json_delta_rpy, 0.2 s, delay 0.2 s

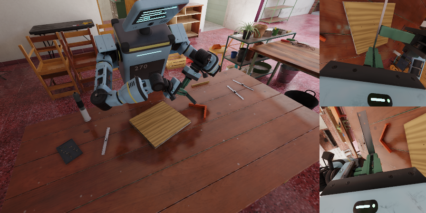R 460 94 230, 1 82 -57, 0 -57 -82, 7. L 404 116 232, 0 -57 -82, 0 -82 57, 3. Base. Camera 1071 -325 766, -69 29 -66, 41 91 -3

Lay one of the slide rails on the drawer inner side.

{"right": {"grip": 0.00}, "left": {"position": {"x": 1.0, "y": 0.1, "z": -0.3}, "grip": 0.19}}
